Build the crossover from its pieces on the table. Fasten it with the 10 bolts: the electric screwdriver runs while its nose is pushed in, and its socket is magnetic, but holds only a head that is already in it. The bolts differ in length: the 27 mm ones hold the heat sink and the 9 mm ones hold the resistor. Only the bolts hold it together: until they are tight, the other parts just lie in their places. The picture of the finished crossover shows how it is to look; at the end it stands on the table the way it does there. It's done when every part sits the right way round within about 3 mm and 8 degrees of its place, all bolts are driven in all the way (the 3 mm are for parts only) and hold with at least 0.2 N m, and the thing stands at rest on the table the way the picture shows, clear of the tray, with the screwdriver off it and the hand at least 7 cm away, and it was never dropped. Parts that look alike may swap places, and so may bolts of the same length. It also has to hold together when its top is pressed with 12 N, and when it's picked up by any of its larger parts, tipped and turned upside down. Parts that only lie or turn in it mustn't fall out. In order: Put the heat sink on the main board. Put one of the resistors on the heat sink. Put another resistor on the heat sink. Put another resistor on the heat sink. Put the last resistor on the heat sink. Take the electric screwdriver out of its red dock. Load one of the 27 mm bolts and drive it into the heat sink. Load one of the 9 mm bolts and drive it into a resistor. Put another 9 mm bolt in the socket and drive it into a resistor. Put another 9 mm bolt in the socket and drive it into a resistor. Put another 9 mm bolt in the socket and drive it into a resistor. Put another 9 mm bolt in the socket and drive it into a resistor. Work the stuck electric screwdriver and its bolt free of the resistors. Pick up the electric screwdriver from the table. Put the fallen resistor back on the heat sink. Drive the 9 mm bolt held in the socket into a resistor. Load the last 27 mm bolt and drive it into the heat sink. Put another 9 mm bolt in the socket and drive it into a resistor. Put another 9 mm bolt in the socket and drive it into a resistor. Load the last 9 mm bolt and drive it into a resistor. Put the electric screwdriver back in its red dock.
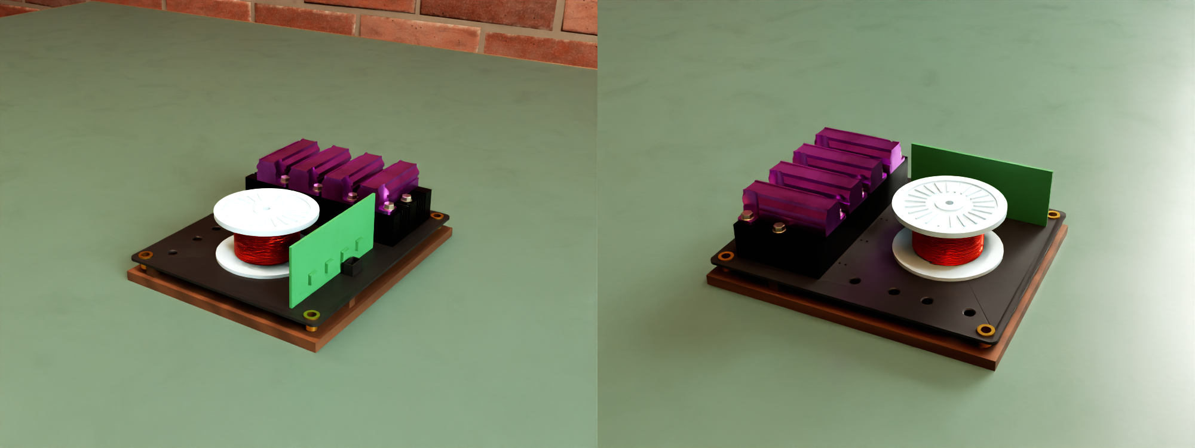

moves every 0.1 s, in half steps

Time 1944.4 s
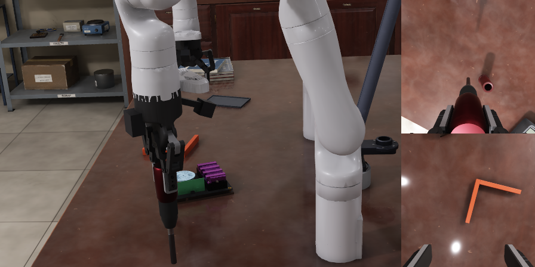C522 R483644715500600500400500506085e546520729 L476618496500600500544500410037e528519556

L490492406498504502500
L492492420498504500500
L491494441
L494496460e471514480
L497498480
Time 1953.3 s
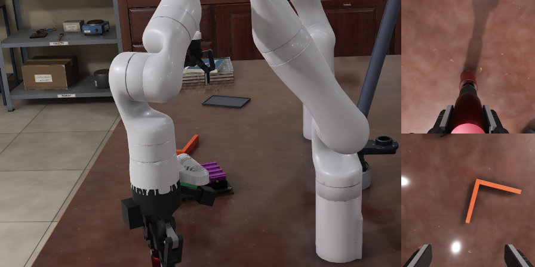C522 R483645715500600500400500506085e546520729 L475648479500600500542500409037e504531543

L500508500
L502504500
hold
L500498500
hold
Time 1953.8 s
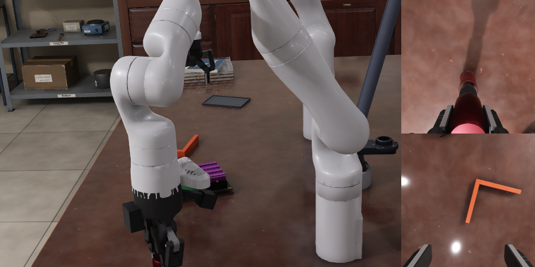C522 R483645715500600500400500506085e546520729 L475649479500600500542500409037e504531543

hold
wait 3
L500500500
L500504500500502500521
hold
L500502500
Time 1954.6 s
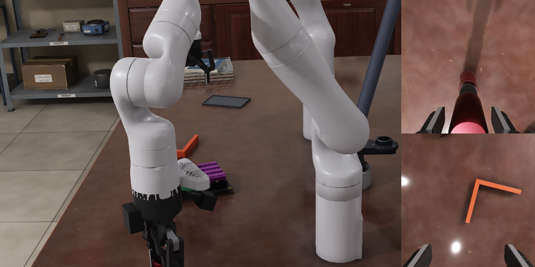C522 R483645715500600500400500506085e546520729 L475650479500600500541500409058e504531542

hold
L500500500500500500527
L502486500
L502464500
L502442500
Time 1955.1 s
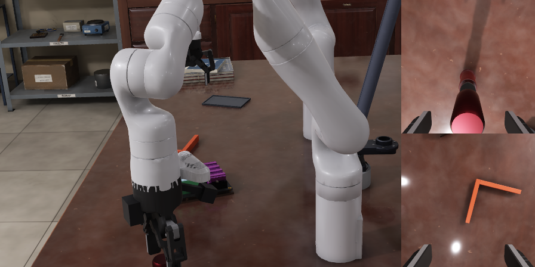C522 R483645715500600500400500506085e546520729 L475645479499600499541500409085e506530543

L500432500
L500428498
L500436500e516490510
L500456500
L500482502502500500500
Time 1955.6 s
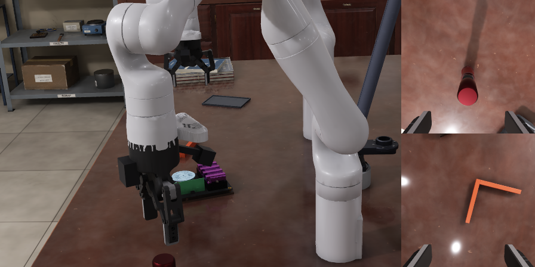C522 R483645715500600500400500506085e546520729 L475630479499600499541500409085e512527546

hold
hold
hold
hold
hold
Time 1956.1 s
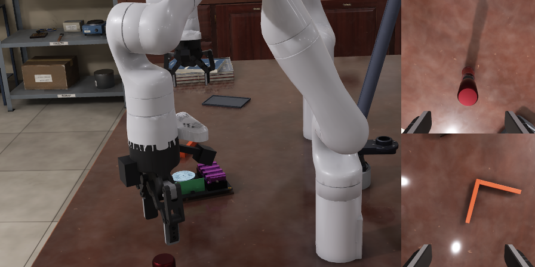C522 R483645715500600500400500506085e546520729 L475630479499600500541500409085e512527546

hold
hold
hold
hold
hold
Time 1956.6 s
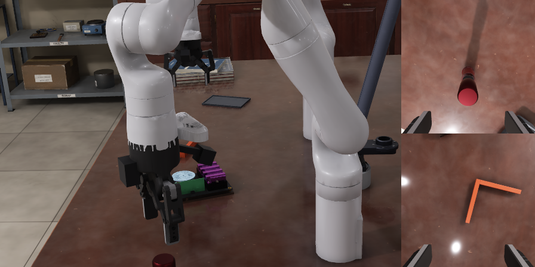C522 R483645715500600500400500506085e546520729 L475630479499600500541500409085e512527546

done
